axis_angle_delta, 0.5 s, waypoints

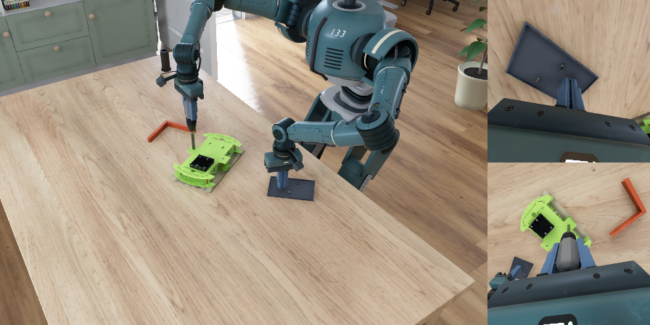R 540 -140 194, 0 1 -100, 2 -100 -1, 31. L 375 151 24, 0 0 -100, 95 -33 0, 2. Base. Camera 1107 1067 1017, -43 -67 -61, -84 54 0

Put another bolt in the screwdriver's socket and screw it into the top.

right position: -0.1 0.0 -0.8; rotation: -0.43 0.87 0.23 0.2; gripper: 0.0
left position: 1.3 -1.7 5.9; rotation: -0.27 -0.05 -0.96 15.3; gripper: 0.0
base: 0.0 0.0 0.0
